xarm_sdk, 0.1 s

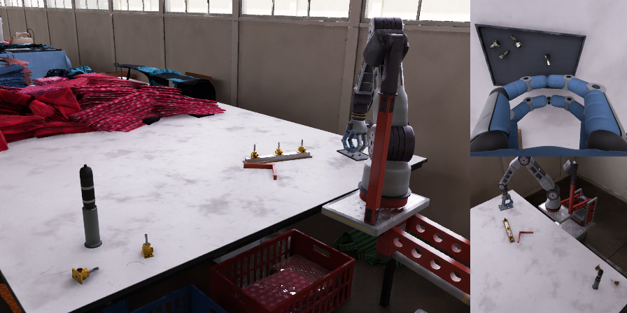R 658 -330 28, -2 10 -100, -98 19 4, 0, tips 18 -8 131, 18 6 131, -18 10 132, -18 -10 132. Base. Camera -363 1299 635, 70 -63 -33, -66 -75 2
arm.set_servo_cartesian([658.4, -330.5, 27.7, 177.6, 5.1, -101.5])
arm.set_gripper_position(0)
arm.move_thumb(18.1, -7.7, 130.5)
arm.move_index(18.4, 5.6, 130.7)
arm.move_middle(-18.4, 9.7, 131.9)
arm.move_ring(-18.4, -9.7, 131.9)
base.move(0.0, 0.0, 0.0)

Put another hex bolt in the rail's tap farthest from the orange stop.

arm.set_servo_cartesian([671.8, -324.1, 28.9, 178.6, 8.8, -92.6])
arm.move_thumb(18.1, -7.4, 129.6)
arm.move_index(18.4, 3.4, 129.6)
arm.move_middle(-18.4, 5.0, 129.6)
arm.move_ring(-18.4, -5.1, 129.6)
base.move(0.0, 0.1, 0.0)
